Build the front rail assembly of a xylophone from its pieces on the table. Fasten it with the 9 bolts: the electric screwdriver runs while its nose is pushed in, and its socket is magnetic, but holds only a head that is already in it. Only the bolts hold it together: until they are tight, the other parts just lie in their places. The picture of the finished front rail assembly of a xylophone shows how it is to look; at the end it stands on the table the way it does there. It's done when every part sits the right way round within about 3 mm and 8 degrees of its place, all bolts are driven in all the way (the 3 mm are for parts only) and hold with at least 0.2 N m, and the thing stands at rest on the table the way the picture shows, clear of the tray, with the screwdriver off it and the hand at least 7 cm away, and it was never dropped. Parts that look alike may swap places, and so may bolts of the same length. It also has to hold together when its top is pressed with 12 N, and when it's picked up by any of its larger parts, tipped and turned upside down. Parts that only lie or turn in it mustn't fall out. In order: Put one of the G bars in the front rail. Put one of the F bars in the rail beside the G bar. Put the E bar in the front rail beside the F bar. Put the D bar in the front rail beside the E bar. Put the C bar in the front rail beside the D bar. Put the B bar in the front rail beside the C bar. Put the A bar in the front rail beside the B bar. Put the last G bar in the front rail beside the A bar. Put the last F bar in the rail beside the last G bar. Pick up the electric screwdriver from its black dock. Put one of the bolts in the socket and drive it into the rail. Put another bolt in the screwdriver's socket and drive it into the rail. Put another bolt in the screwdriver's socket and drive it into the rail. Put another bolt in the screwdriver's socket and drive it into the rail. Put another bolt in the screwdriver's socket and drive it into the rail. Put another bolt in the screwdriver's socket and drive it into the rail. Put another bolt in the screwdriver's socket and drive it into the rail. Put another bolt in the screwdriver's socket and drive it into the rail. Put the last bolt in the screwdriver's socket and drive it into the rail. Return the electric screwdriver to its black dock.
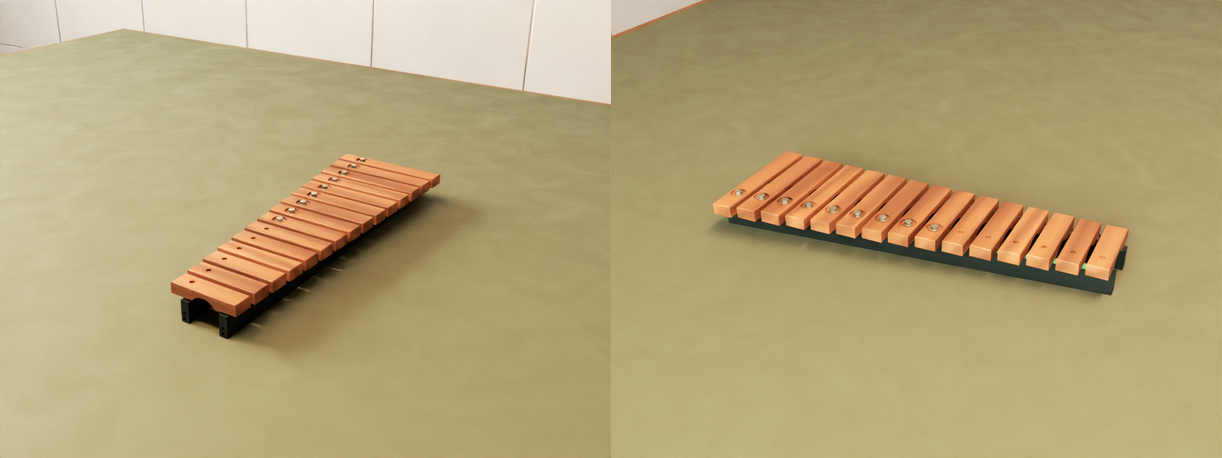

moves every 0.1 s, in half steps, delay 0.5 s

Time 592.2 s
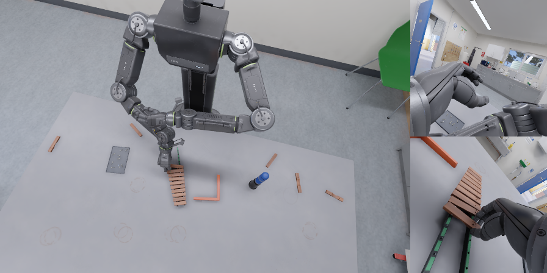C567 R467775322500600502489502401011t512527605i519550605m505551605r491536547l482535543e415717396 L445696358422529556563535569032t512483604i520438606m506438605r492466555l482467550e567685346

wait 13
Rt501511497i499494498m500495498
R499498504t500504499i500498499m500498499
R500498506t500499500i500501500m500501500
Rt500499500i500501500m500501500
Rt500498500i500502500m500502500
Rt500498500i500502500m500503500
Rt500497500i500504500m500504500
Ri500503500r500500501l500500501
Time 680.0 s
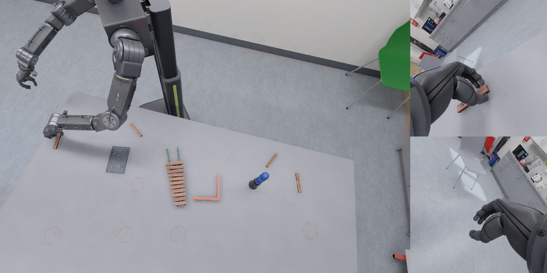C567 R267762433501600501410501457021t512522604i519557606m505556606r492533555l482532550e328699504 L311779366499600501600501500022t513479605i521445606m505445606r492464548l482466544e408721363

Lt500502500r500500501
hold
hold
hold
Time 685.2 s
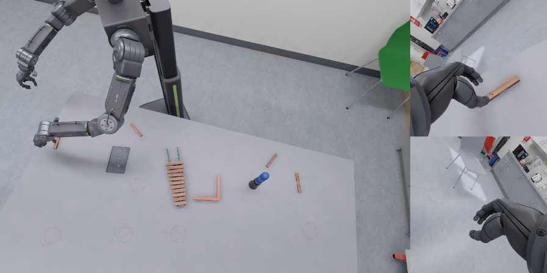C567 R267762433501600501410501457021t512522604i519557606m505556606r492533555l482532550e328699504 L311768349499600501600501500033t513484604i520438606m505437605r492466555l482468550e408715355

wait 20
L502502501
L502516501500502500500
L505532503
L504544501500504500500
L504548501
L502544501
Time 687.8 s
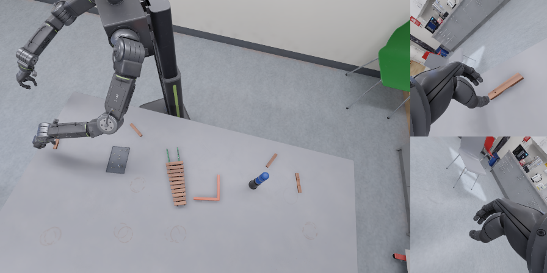C567 R267762433501600501410501457021t512522604i519557606m505556606r492533555l482532550e328699504 L311768347499600500600501500033t513484604i520438606m505437605r492466555l482468550e408714355

L503536503498502500500
L503522503
hold
L502502501
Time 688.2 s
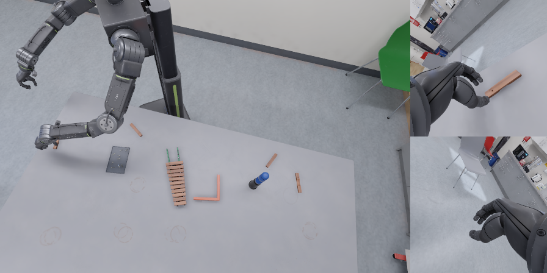C567 R267762433501600501410501457021t512522604i519557606m505556606r492533555l482532550e328699504 L311772348499600501600501499033t513484604i520438606m505437605r492466555l482468550e407715356

Lt500499500i500501500m500501500
Lt500495500i500506500m500505500
hold
Li500506500m500505500
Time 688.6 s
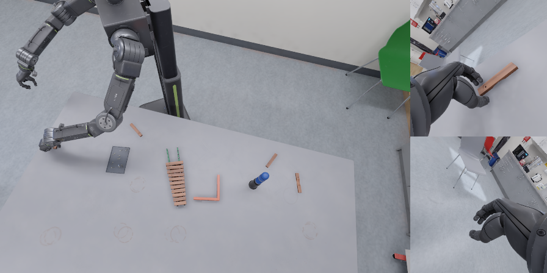C567 R267762433501600501410501457021t512522604i519557606m505556606r492533555l482532550e328699504 L311780348499600500600501497033t513484604i520438606m505437605r492466555l482468550e406716358

Lt500495500i500507500m500505500
Lt500495500i500506500m500505500
L502500500t500495500i500507500m500505500
L502500501t500495500i500508499m500505500
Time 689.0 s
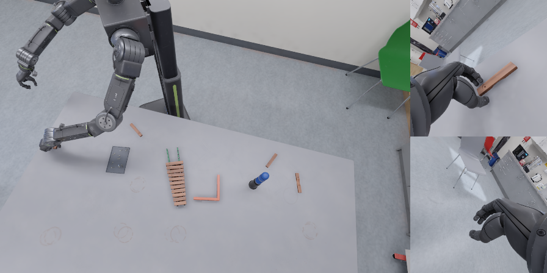C567 R267762433501600501410501457021t512522604i519557606m505556606r492533555l482532550e328699504 L311780348499600500600501497031t512483604i520440606m505440605r492466555l482468550e406716359

L502498501t500495500i500508499m500505500
Lt500495500i500508499m500505500
Lt500499500i500502500m500501500
Lt501493498i499504498m500503498
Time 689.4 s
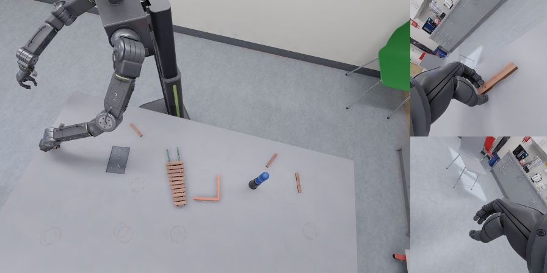C567 R267762433501600501410501457021t512522604i519557606m505556606r492533555l482532550e328699504 L311780348499600500600501497020t512479605i520446606m505446605r492466555l482468550e406716359

Lt502487496i498506497m500505497r500500498l501499498
Lt502483495i498508497m499506497
Lr500500497
Li498509497m499507497l500500498
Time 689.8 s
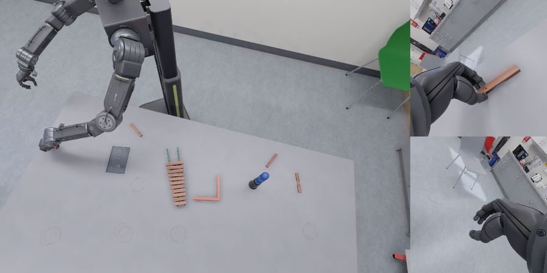C567 R267762433501600501410501457021t512522604i519557606m505556606r492533555l482532550e328699504 L311779348499600500600501497013t512476605i521451606m505450606r492466555l482468550e406716358

Lr500500498
Lr500500498l500500498
Lr500500498l500500498
Lr500500498
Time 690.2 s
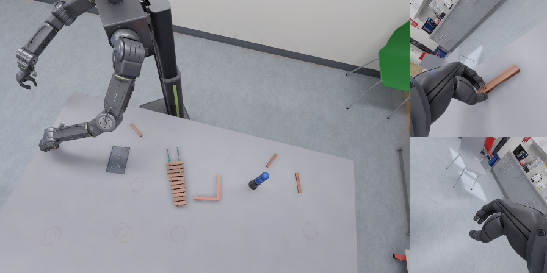C567 R267762433501600501410501457021t512522604i519557606m505556606r492533555l482532550e328699504 L311780348499600500600501497012t512476605i520452606m506451605r492466554l482467549e406716358

Lr500500498l500499498
Lr500500498
Lr500499498l500499498
hold
Ll500499499
Lr500499499
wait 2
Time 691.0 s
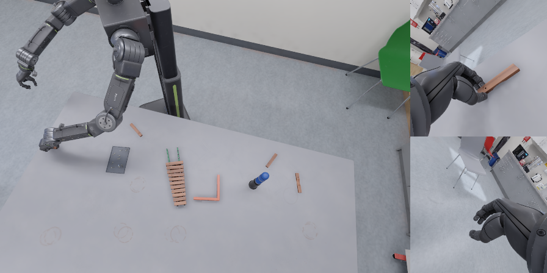C567 R267762433501600501410501457021t512522604i519557606m505556606r492533555l482532550e328699504 L311780348499600500600501497011t512475605i520452606m505451605r492466549l482466544e406716358

Lr499499499
Lt501484495m500506498
hold
hold
Lm500507497
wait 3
Lt503485495
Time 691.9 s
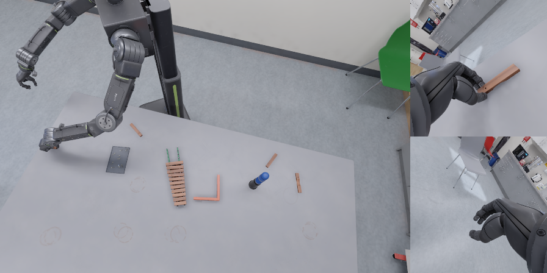C567 R267762433501600501410501457021t512522604i519557606m505556606r492533555l482532550e328699504 L311780348499600500600501497011t512475605i520452606m505450606r491464547l482465543e406716358

hold
L502490501
L504472501
L511452501500504500500e514486476
L523432502500514500500
L540426502500524500500
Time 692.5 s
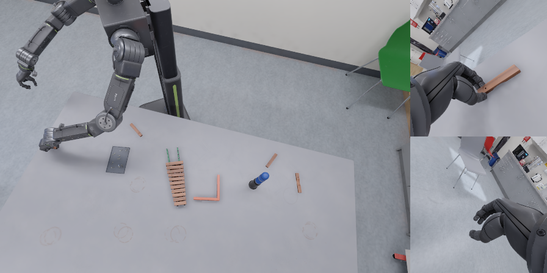C567 R267762433501600501410501457021t512522604i519557606m505556606r492533555l482532550e328699504 L311780348499600500600501497011t512475605i520452606m506450606r491464547l482465543e406716358

L556432502502536500500
L567446503502542500500
L571458502502546500500
L570464501500548500500
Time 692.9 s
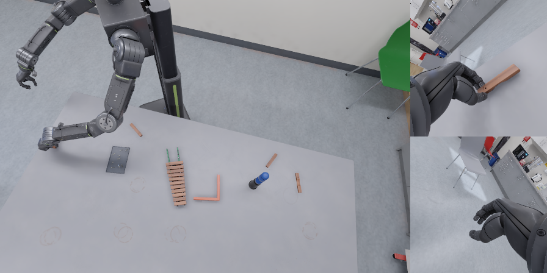C567 R267762433501600501410501457021t512522604i519557606m505556606r492533555l482532550e328699504 L311777348499600500600501497011t512475604i520452606m506451606r491464547l482465543e407715357

L572466500502548500500
L572466500502548500500
L572466500502546500500
L571468502502546500500
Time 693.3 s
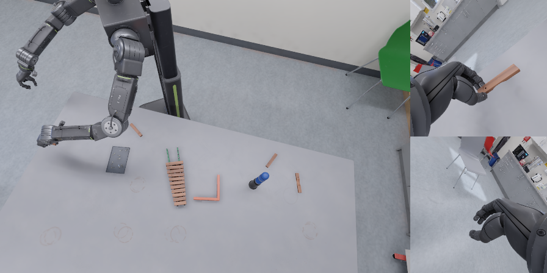C567 R267762433501600501410501457021t512522604i519557606m505556606r492533555l482532550e328699504 L320765348499600500598501479011t512475604i520452606m506451606r491464547l482465543e416712349

L571468502501548498500
L570466501500548498500
L572466500500548500500
L572464500502548500500
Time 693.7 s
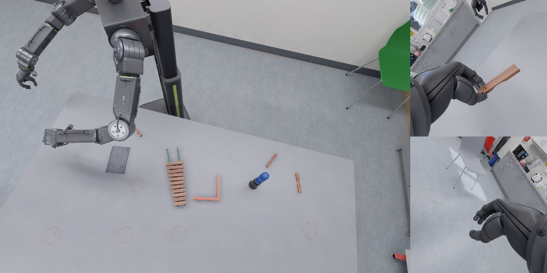C567 R267762433501600501410501457021t512522604i519557606m505556606r492533555l482532550e328699504 L330759348499600499590501456011t512475604i520452606m506451606r491464547l482465543e425707343

L572464500502548500500e529462478
L572464500502548500500e527448475
L572466500500546500500e526438473
L573466502501546498500e524436473
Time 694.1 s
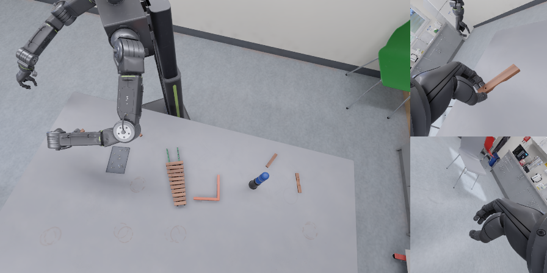C567 R267762433501600501410501457021t512522604i519557606m505556606r492533555l482532550e328699504 L343753348499600500572500431011t512475604i520452606m506451606r491464547l482465543e432703339

L575466501501546498500e525436477
L575466503501548498500e524438481
L575466501502548500500
L575468501500546500500e524452490
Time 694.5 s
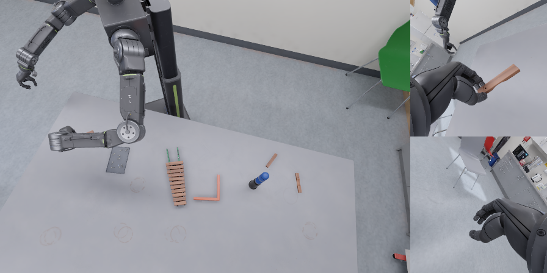C567 R267762433501600501410501457021t512522604i519557606m505556606r492533555l482532550e328699504 L356747348498600500550500413011t512475604i520452606m506451606r491464547l482465543e439696335

L571468502500546500500
L561472503500540498500i499509497e517460494
L538480503
L517490502502512500500
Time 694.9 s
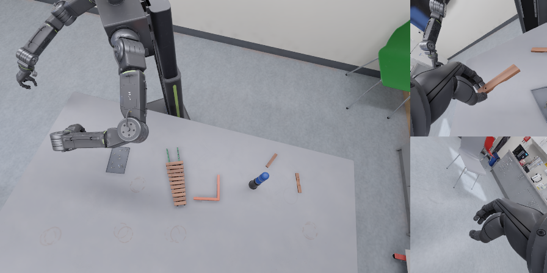C567 R267762433501600501410502457021t512522604i519557606m505556606r492533555l482532550e328699504 L368742348499600500525500403011t512475604i520452606m506451606r491464547l482465543e444684331

hold
hold
hold
L503498503500500498500
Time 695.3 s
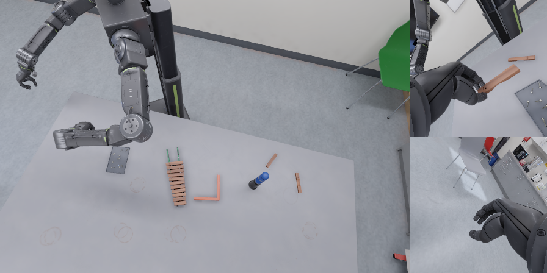C567 R267762433501600501410502457021t512522604i519557606m505556606r492533555l482532550e328700504 L380737348498600500498500400011t512475604i520452606m506451606r491464547l482465543e449676329

hold
hold
hold
hold
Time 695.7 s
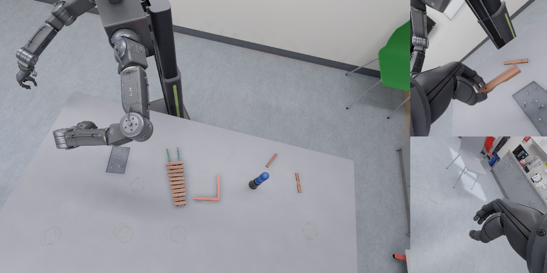C567 R267762433501600501410501457021t512522604i519557606m505556606r492533555l482532550e328700504 L382736348498600501493500400011t512475604i521452606m506451606r491464547l482465543e449674329

B498501500
B491506500
B482512499
L508498500 B473518499
B465524499
Lt502485496 B457529499
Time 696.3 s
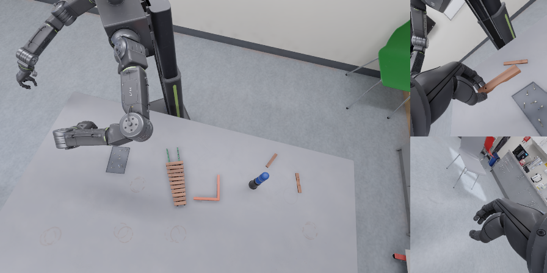C567 R267762433501600501410501457021t512522604i519557606m505556606r492533555l482532550e328700504 L382736348499600500493500400011t512475604i521452606m506451606r491464547l482465543e449674329

B451533499
Lm499508496 B447536498
B445537498
B444537498
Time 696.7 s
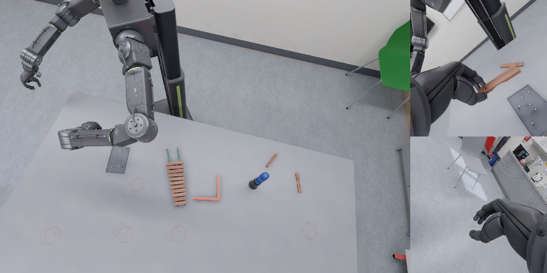C567 R274762432501600501410502457021t512522604i519557606m505556606r492533555l482532550e336700503 L389736347500600500493500400011t512475604i521452606m506451606r491464547l482465543e457674328

Lt503484495m500507497 B445537499
B448535499
B452532499
B458528498
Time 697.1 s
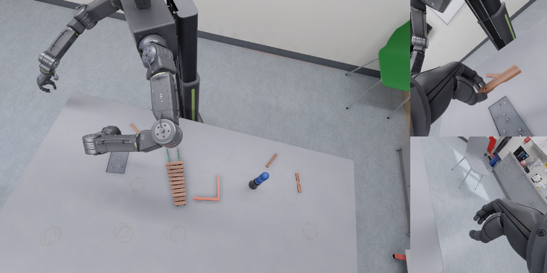C567 R295762428501600501409502458021t512522604i519557606m505556606r492533555l482532550e360700499 L410736343499600500492500400011t512475605i521452606m506451606r491464547l482465543e481674323

B466524499
B474518499
B483511500
B492505500
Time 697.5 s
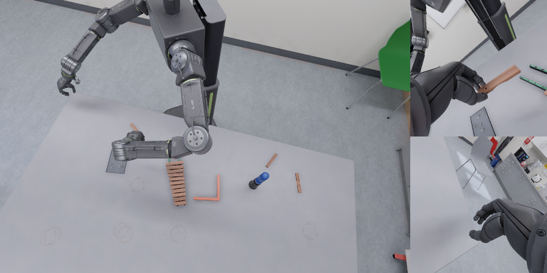C567 R326762422501600501409501458021t512522604i519557606m505556606r492533555l482532550e388700493 L441736337499600500492500400011t513476605i521452606m506451605r491464547l482465543e507674317

hold
hold
hold
hold
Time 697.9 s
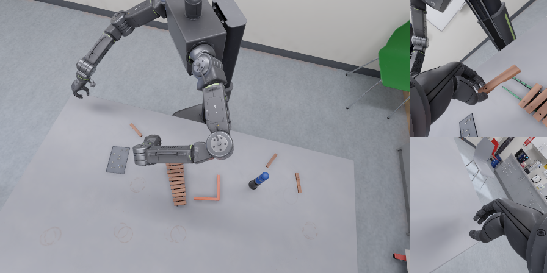C567 R343762419501600501409501458021t512522604i519557606m505556606r492533555l482532550e406700489 L457736333499600500492500400011t513476605i521452606m506451605r491464547l482465543e524675313

hold
hold
hold
hold
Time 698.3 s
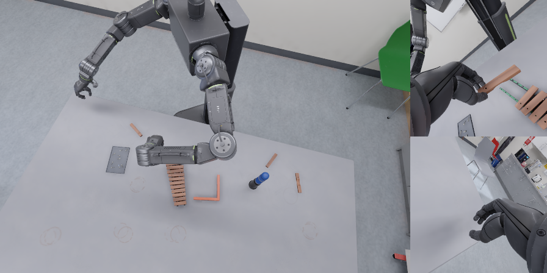C567 R346762419501600501409502458021t512522604i519557606m505556606r492533555l482532550e409700489 L460736333499600500491500400011t513476605i521452606m506451605r491464547l482465543e527675313

hold
hold
hold
Lm499506497
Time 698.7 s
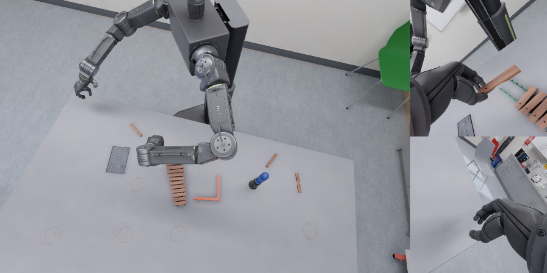C567 R346762419501600501409501458021t512522604i519557606m505556606r492533555l482532550e409700489 L461736333499600500491500400011t513476605i521452606m506451605r491464547l482465543e527674313

hold
hold
hold
hold
hold
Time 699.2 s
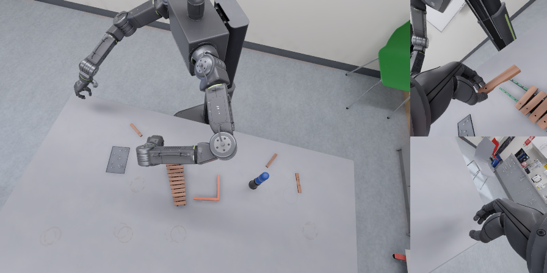C567 R346762419501600501409501458021t512522604i519557606m505556606r492533555l482532550e409700489 L460736333499600500491500400011t513476605i521452606m506451605r491464547l482465543e527674313

L500504502
L501522504
L501548504t502484495
L502578501
L504602499
L506614500
L506614500499500502500
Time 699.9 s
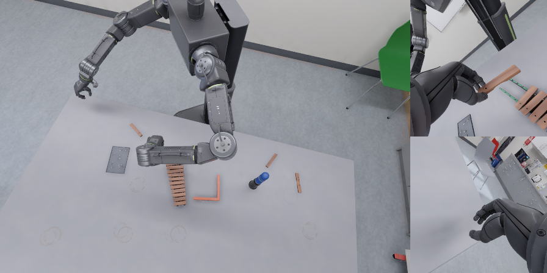C567 R346762419501600501409501458021t512522604i519557606m505556606r492533555l482532550e409700489 L460736333499600500491500400011t513476605i521452606m505451605r491464547l482465543e527674313

L504598501
L504576501
L502546501
hold
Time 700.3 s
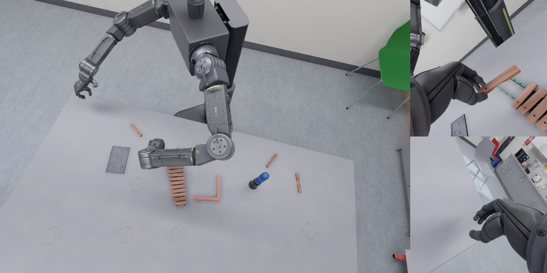C567 R346762419501600501409501458021t512522604i519557606m505556606r492533555l482532550e409700489 L460748332500600501491501400011t513476605i521452606m505451605r491464547l482465543e525679313

hold
Li498509496
hold
Lt501484495
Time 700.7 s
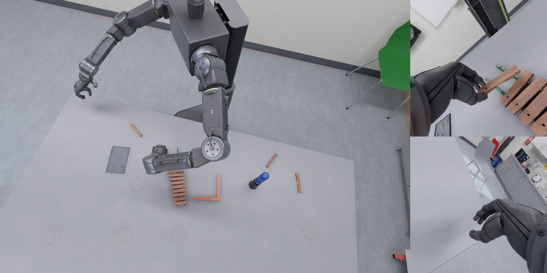C567 R346762419501600501409501458021t512522604i519557606m505556606r492533555l482532550e409700489 L461764332499600501492501400011t513476605i521452606m505451605r491464547l482465543e521688315

hold
hold
hold
Lt503484495
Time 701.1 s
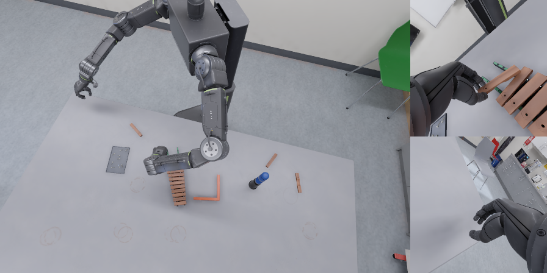C567 R346762419501600501409501458021t512522604i519557606m505556606r492533555l482532550e409700489 L461768332499600500492500400011t513476605i521452606m505451605r491464547l482465543e521689316

hold
hold
Li497509497
hold
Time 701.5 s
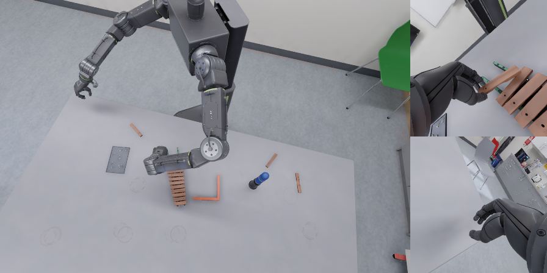C567 R346762419501600501409501458021t512522604i519557606m505556606r492533555l482532550e409700489 L461768332499600500492500400011t512476605i521452605m505451605r491464547l482465543e521689316

hold
hold
hold
hold
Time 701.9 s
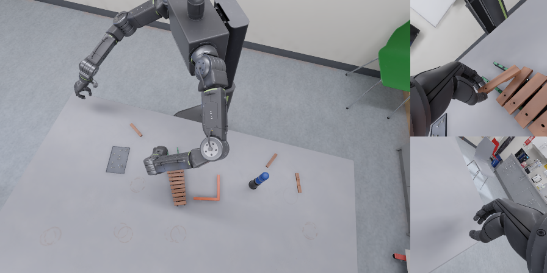C567 R346762419501600501409501458021t512522604i519557606m505556606r492533555l482532550e409700489 L461768332499600500492500400011t513476605i521452605m505451605r491464547l482465543e521689316

hold
Lm500506498
hold
hold
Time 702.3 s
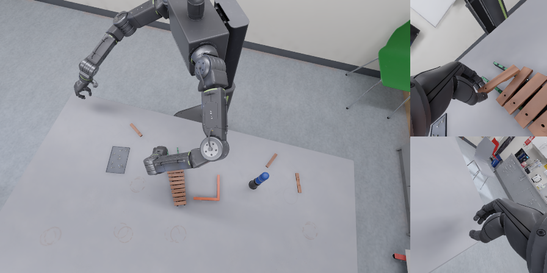C567 R346762419501600501409501458021t512522604i519557606m505556606r492533555l482532550e409700489 L461768332499600500492500400011t513475605i520452606m505451605r491464547l482465543e521689316

Lt502485495
Lm499506497
hold
hold
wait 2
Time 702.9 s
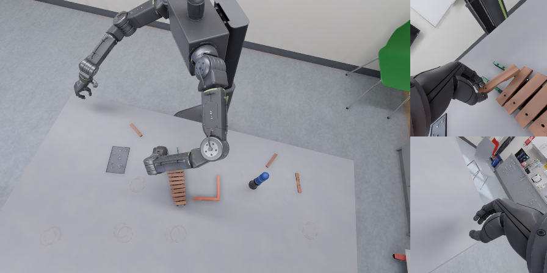C567 R346762419501600501409501458021t512522604i519557606m505556606r492533555l482532550e409700489 L461768332499600500492500400011t513475605i520452606m506451605r491464547l482465543e521689316

Lt501485496
L499504504500498498500
L498510509500494492500
L498516509499492490500t502484495
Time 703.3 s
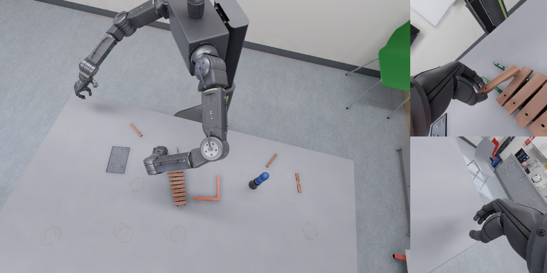C567 R346762419501600501409501458021t512522604i519557606m505556606r492533555l482532550e409700489 L461768332499600500492500400011t513475604i520452606m505451605r491464547l482465543e521689316

L498514507
L500516506
L501518504
L507518502
L513512501
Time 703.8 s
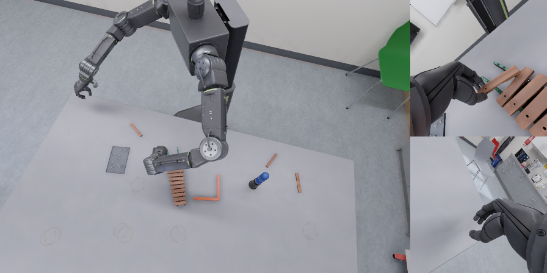C567 R346762419501600501409501458021t512522604i519557606m505556606r492533555l482532550e409700489 L461769333500600500493500400011t512476605i520452606m505451605r491464547l482465543e520690316

L517508502
L521504503
L519500501
hold
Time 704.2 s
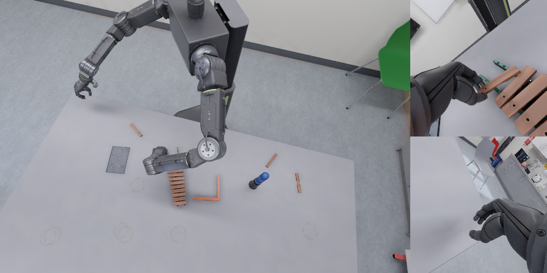C567 R346762419501600501409501458021t512522604i519557606m505556606r492533555l482532550e409700489 L460773333503600500495500400011t512476605i520452606m505451605r491464547l482465543e518692317

Lm499506498
L502500501
Li500505498m500506497
Lt501489497
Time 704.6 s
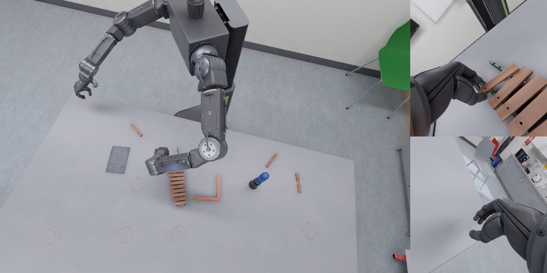C567 R346762419501600501409501458021t512522604i519557606m505556606r492533555l482532550e409700489 L463775333503600500495500400011t512476605i520452606m505451605r491464547l482465543e520692317

hold
hold
Lm499507497
hold
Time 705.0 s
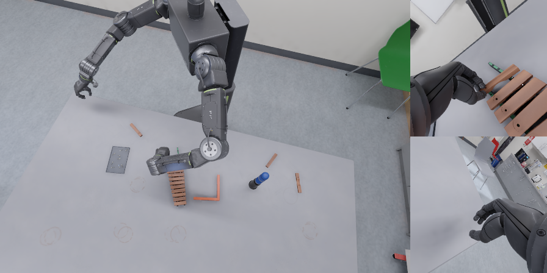C567 R346762419501600501409501458021t512522604i519557606m505556606r492533555l482532550e409700489 L464774333503600500495500400004t513471603i519456605m505453605r491464547l482465543e521691316

hold
hold
hold
hold
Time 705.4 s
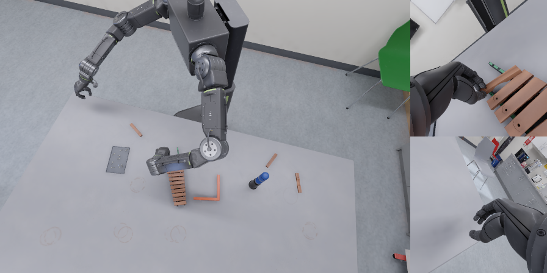C567 R346762419501600501409501458021t512522604i519557606m505556606r492533555l482532550e409700489 L464774333503600500495500400004t512471604i520456605m506452605r491464547l482465543e521691317

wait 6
Lt502488496
hold
hold
Lm499507496
hold
hold
hold
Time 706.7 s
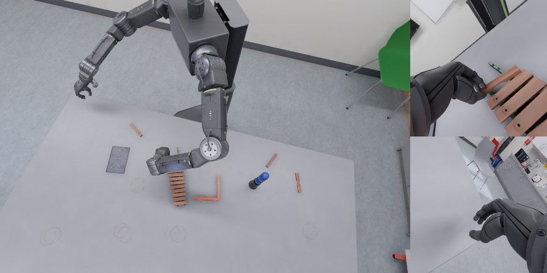C567 R346762419501600501409501458021t512522604i519557606m505556606r492533555l482532550e409700489 L464774333503600500495500400004t512471604i520456605m505452605r491464547l482465543e521691316

hold
hold
L498500500502498501500
L492490500507494504500
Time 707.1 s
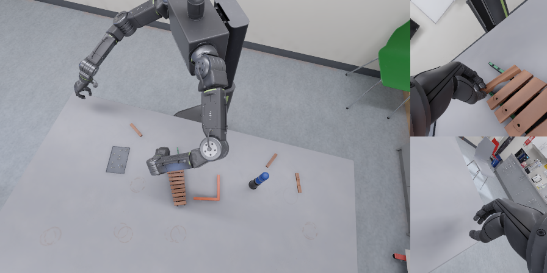C567 R346762419501600501409501458021t512522604i519557606m505556606r492533555l482532550e409700489 L464774333503600500495500400004t513471604i520456605m505452605r491464547l482465543e521691316

L485484500510490508500
L484480502513488509500t501489496i498505498
L488484503510490508500
L495496503
L498506500i499506498m500506498
L499516502
